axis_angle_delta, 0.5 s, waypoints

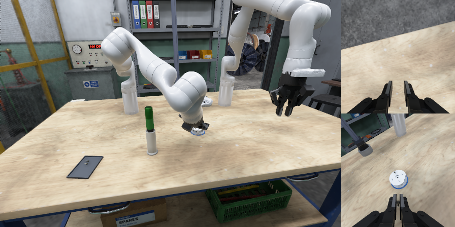R 490 -27 96, -67 30 -67, 61 75 -27, 6. L 579 300 171, 0 0 -100, -24 -97 0, 24. Camera 1072 -216 415, -91 13 -40, 16 99 -2

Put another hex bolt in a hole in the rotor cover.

right position: -5.2 5.2 -1.5; rotation: 0.82 0.00 0.58 20.6; gripper: 0.0
left position: -0.1 0.0 0.0; rotation: 0.10 0.87 0.49 0.7
